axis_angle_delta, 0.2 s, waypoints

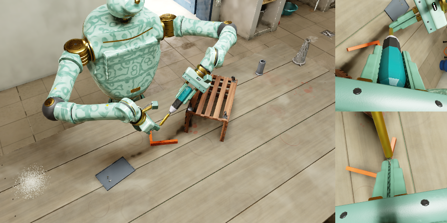R 540 -88 169, 0 59 -81, 100 0 0, 2. L 541 36 277, 1 -71 -70, -71 -50 50, 29. Base. Camera 1195 -448 1038, -59 37 -72, 53 85 1

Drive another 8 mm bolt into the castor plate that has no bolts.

right position: 0.0 -0.1 0.0; gripper: 0.0
left position: 0.1 -0.2 -0.1; rotation: -0.15 0.28 -0.95 0.1; gripper: 0.0
base: 0.0 0.0 0.0
